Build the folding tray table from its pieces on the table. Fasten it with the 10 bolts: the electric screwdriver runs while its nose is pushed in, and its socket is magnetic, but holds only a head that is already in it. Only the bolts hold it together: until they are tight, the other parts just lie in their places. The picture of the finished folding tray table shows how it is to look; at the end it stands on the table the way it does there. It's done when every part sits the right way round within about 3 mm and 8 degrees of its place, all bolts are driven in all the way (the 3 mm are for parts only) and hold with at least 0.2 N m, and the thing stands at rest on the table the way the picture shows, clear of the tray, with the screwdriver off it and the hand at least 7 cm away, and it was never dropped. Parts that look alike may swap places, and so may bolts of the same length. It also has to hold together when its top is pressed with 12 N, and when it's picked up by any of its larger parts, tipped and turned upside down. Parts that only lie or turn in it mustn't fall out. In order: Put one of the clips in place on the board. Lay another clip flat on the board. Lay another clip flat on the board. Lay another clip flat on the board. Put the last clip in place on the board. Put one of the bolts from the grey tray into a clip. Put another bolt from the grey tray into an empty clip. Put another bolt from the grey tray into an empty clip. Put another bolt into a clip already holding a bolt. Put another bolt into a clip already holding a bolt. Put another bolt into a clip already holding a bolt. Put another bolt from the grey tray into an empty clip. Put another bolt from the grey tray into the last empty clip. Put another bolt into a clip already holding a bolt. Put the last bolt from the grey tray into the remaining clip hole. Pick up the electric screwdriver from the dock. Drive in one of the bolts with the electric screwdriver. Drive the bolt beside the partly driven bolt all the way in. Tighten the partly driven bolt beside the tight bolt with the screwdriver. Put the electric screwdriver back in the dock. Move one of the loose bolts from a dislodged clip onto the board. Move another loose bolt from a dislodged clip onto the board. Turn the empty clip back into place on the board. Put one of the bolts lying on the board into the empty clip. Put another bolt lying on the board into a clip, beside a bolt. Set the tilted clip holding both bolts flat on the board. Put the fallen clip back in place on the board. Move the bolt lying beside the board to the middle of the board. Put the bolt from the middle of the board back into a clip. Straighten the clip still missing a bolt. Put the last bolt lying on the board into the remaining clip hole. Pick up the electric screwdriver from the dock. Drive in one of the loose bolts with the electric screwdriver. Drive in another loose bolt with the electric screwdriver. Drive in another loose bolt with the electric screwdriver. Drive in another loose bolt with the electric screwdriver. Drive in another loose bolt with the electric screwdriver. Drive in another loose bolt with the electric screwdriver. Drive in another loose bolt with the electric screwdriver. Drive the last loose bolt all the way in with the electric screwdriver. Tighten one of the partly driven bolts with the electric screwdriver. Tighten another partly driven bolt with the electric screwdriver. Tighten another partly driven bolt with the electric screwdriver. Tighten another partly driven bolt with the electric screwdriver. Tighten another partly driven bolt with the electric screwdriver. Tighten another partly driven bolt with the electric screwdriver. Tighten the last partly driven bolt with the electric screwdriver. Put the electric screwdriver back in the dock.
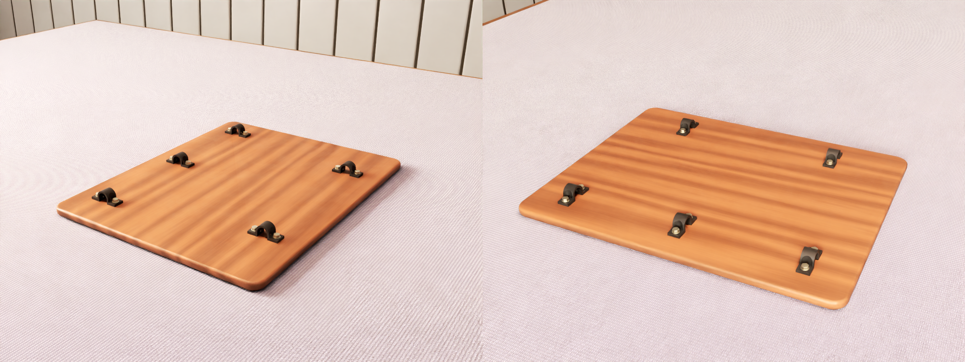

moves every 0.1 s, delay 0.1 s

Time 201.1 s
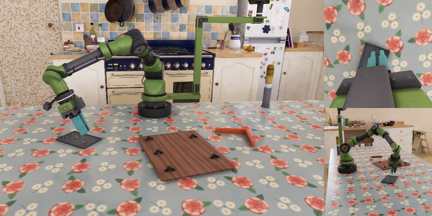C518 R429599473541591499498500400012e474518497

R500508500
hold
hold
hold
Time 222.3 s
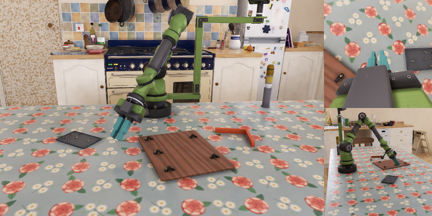C518 R457594454456575450411472536013e520496523

R474501524517480507500
R485502514511487501500
R489502509508490499500
R490501508507490498500
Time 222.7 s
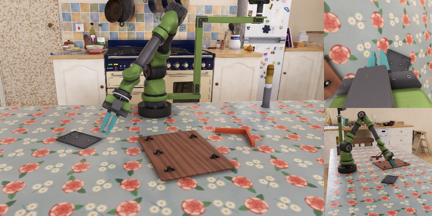C518 R446595465461580455410456499013e510491524

R490499507507490498500e465488509
R489500507507490498500
R487501510509485494500
R482502513512476487500
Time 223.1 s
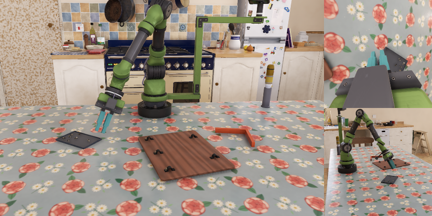C518 R442595468469586459410459482013e497487527

R479501515512472482500
R481500514508473479500
R486500511504477479500
R490502508501483483500
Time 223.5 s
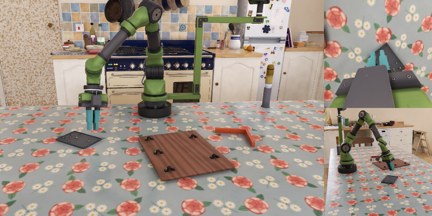C518 R433595474510594468419489442013e479493518

R494508505500489489500
R497517502499495494500
R499520500
R500515500
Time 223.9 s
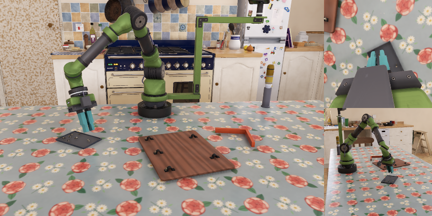C518 R431600476528591471427500431013e470498514

R501508500
R500503500
hold
hold
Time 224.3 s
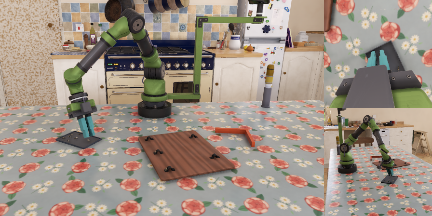C518 R431603476528591470427500432013e470499513

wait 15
R500501500498500497500
R500501500494500494500
R500501500491500491500
R500502500489500489500
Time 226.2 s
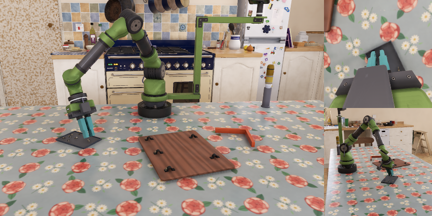C518 R431603476533588465427500432013e465500514

R499502500488500489500
R499501500488500489500
R499501500489500489500
R499502501490500490500
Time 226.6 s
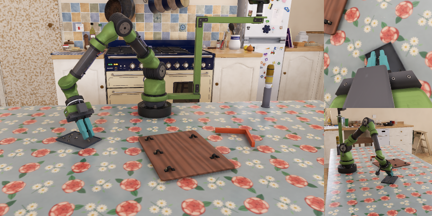C518 R431604476544576453427500432013e457503516

R499502501491500491500
R499501501492500493500
R500501501495500495500
R500502500
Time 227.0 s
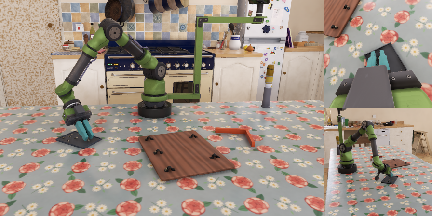C518 R430605477554562443427500432013e446509519

R500502500
R500502500
R500503500
R500503500
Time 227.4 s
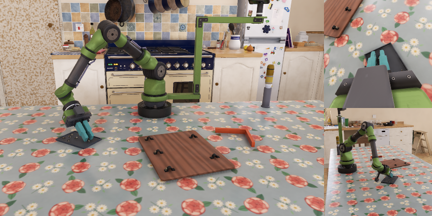C518 R430605477555561442427500431013e446509519

R500504500
R500500500500500500500
hold
hold
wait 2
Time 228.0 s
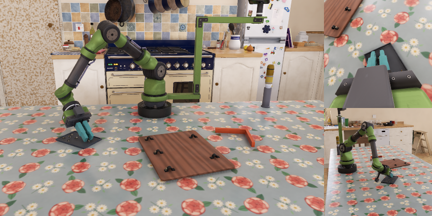C518 R430605476555561442427500431013e446509519

hold
R500500500500500500487
hold
hold
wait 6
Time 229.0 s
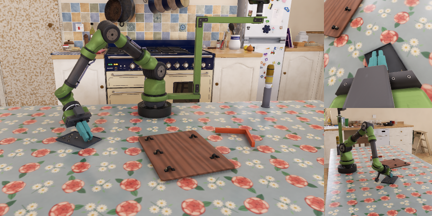C518 R430605476555561442427500431006e446509519

hold
hold
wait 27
R500498500
R500495500
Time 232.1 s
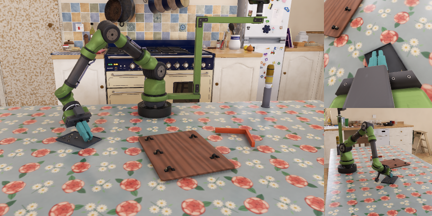C518 R430605476555561442427500431006e446509519

R500488500
R501477500
R503472499501499501500
R507475495502497503500
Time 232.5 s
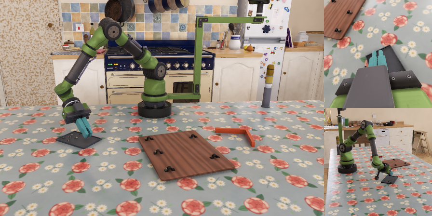C518 R430598476554561442427500431006e449504522

R514484490503494506500
R523494484505490510500
R531501480507486514500
R537503477508483518500
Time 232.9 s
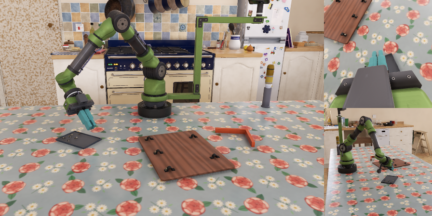C518 R438593471553570452436497424006e461498519

R541503476508482520500
R544503477507481521500
R545503481506481521500
R546502484506481521500
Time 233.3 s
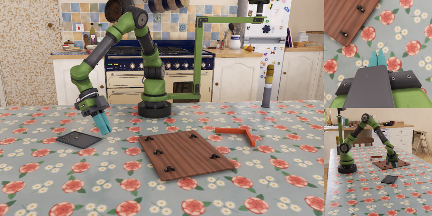C518 R455594461539588475461491408006e480494516

R548502486505481521500
R550502487504481521500
R551503489504480520500
R551502492504480520500
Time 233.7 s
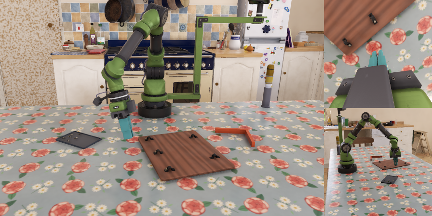C518 R476595455515598490491491401006e500494516

R549500495502481520500
R545500497501482519500
R539500499501484517500
R530501500501488513500e535511510
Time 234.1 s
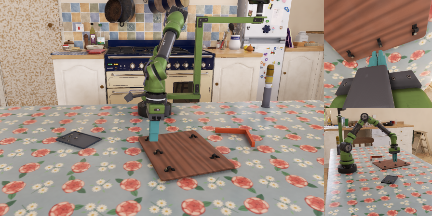C518 R496595453489599494520496402006e519497521

R520504501500492508500
R511511501500496504500e522513501
R504515501
R501513500
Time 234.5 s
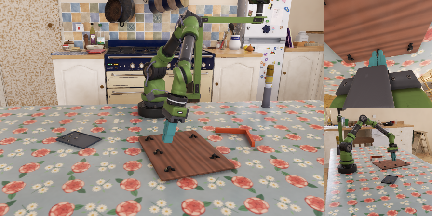C518 R503598453478597493530500405006e528502522

R500508501500500500500
hold
R500501500
hold
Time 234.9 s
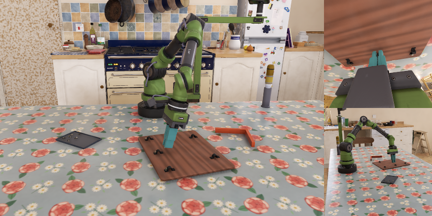C518 R503601453478597493530500405006e529503521

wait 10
R498502499
R496503499
R495504499
R496504499
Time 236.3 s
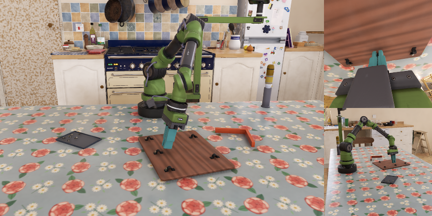C518 R502602453478597493530500405006e528503520

R496504499
R497503499
R498503499
R499503499
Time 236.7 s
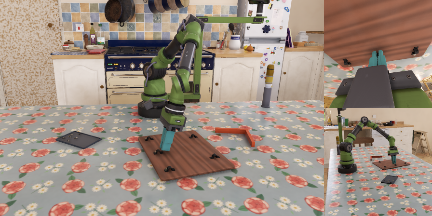C518 R501604452478597493530500405006e528504519

hold
R500502500
R500502500
R500502500
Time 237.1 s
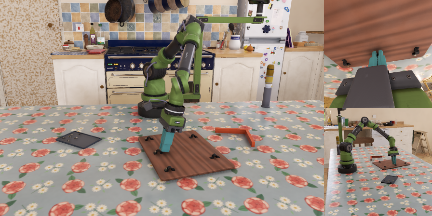C518 R500605452478597493530500405006e528505518

R500502500
hold
R500503500
hold
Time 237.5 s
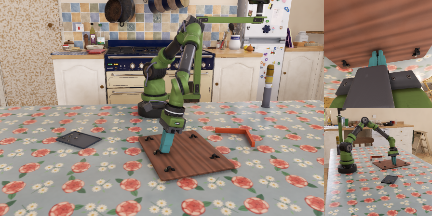C518 R500605452478597493530500405006e528505518

R501502500
hold
R500500500
hold
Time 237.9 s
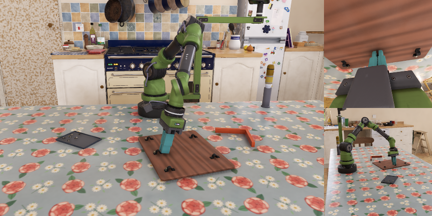C518 R500606452478597493530500405006e528505518

hold
hold
hold
hold
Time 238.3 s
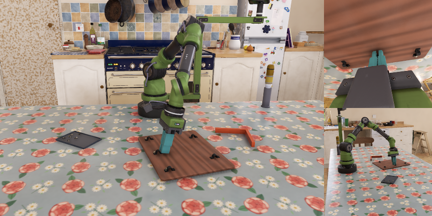C518 R500606452478597493530500405006e528505518

hold
hold
hold
R500500501
hold
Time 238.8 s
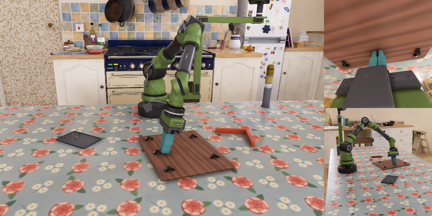C518 R500606452478597493530500405006e528505518

R500500500500500500514
R500500500500500500506
hold
R500500500
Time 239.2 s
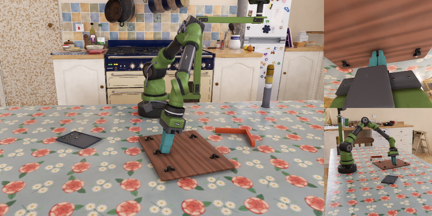C518 R500606452478597493530500405006e528505518

hold
hold
hold
hold
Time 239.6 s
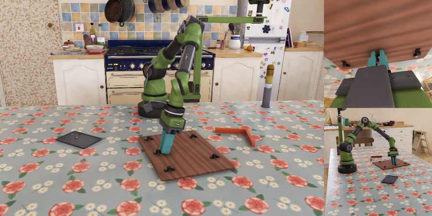C518 R500606452478597493530500405012e528505518

hold
hold
hold
Re515510503
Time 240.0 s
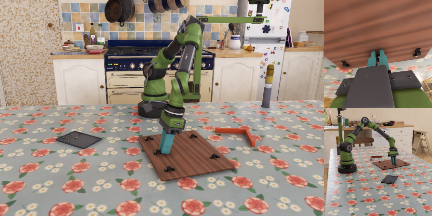C518 R500606452478597493530500405012e528505518

hold
hold
hold
hold
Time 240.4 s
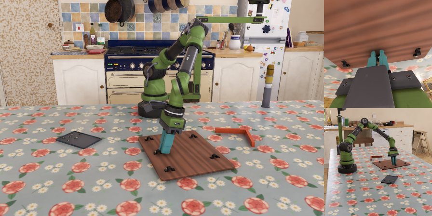C518 R500606452478597493530500405012e532508519

hold
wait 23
R500497500
R500493500
R499486500
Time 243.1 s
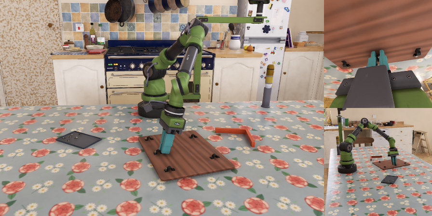C518 R500605452478597493530500405012e532507519

R498477500
R495476500499504500500
R490482500498509499500
R481490499496517498500
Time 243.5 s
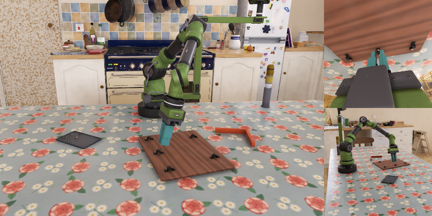C518 R499596452478597493527499404012e530503522

R471496498493525498500
R462499499491533497500
R456500502490538496500
R454500504489541496500
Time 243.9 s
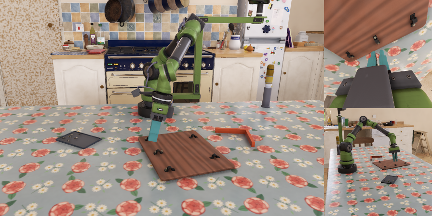C518 R485595452479597491487488402012e527503519

R454499505488542496500
R453499506488542496500e488501490
R452500508488542496500
R452500511488541496500
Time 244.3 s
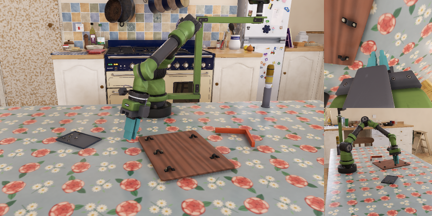C518 R466594455478597487432475431012e523504515

R454500514488541496500
R455499516488541496500
R456499517488541496500
R458500519487541496500
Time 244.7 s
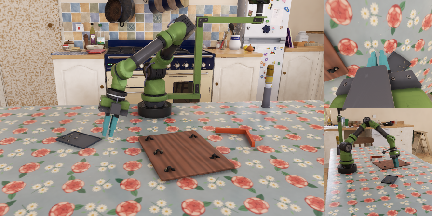C518 R446594461475595484405473488012e517505510

R459500521487541496500
R459499523487541496500
R459498524486541497500
R463499525486539497500
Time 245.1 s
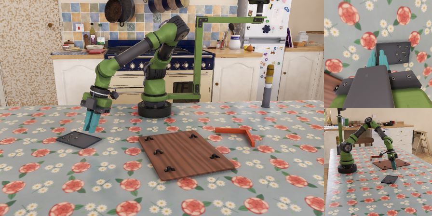C518 R428594471470594483415482550012e510506507

R467500525487536497500
R473501520489529498500
R482504515492521498500
R490511509496512499500
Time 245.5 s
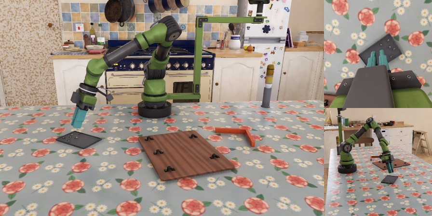C518 R415594480464592482449497586012e503506505

R496519505499505500500
R498520502500502500500
R500515500
R500508500
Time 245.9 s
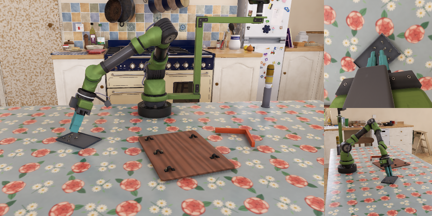C518 R414601482464592483456500590012e501508502

hold
hold
hold
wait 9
R500500500498500502500
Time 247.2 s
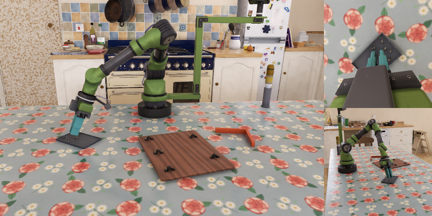C518 R414603482464592483456500590012e500509502

R500501500496500506500
R500502499495500510500
R500502500494500513500
R501502501493500514500
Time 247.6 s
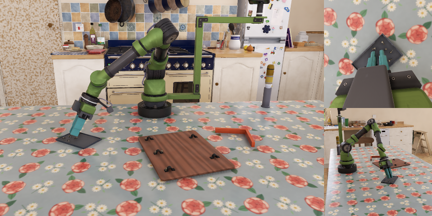C518 R414603482454586477456500590012e502508503

R501503501493500514500
R500502500493500514500
R500501500493500514500
R500501500493500513500
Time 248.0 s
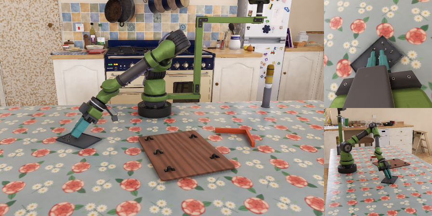C518 R414604483436571469456500590012e517523498

R500501500495500510500
R501501500496500507500
R501501500497500504500
R500502500499500502500
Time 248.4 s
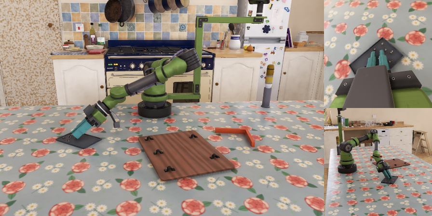C518 R414605483429561465456500590012e525536497

R500503500
hold
R500502500
R499503500
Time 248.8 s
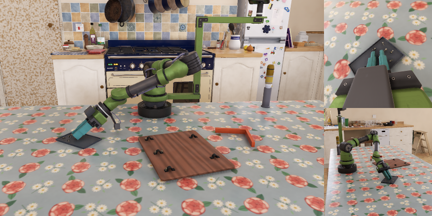C518 R414605482428560465456500590012e525537497

hold
R500500500500500500500
hold
R500500500
hold
hold
hold
R500500500500500500488
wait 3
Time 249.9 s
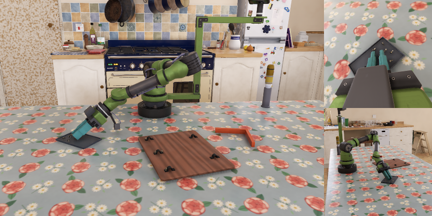C518 R414605482428560465456500590012e525537497

hold
hold
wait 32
R500499500
R500495500
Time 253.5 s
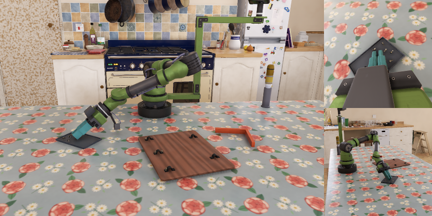C518 R414605482428560465456500590006e525537497

R500487500
R500477500
R502472499502499500500e501470512
R506475497506497502500
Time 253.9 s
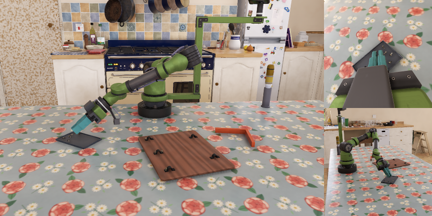C518 R415597482428560465455499590006e525527500

R512483495512493505500
R520493491520488508500
R528499489526484509500
R534502489531480510500
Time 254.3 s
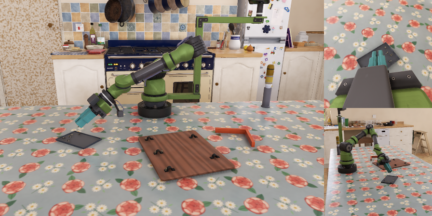C518 R423593479428562470443471577006e532521508

R535502491533478510500
R533502492530478508500
R530501492526480507500
R530500492525479506500
